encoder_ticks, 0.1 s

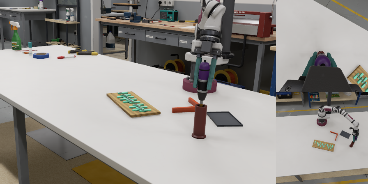R joints -41 53 51 -25 65 1, 488 385 940, 33 14 -93, 42 -91 1, 32. Camera 1346 1030 1213, -64 -71 -27, -75 66 2
1586,2652,2630,1763,2789,2060,32

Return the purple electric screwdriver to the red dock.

1586,2653,2652,1770,2762,2074,26
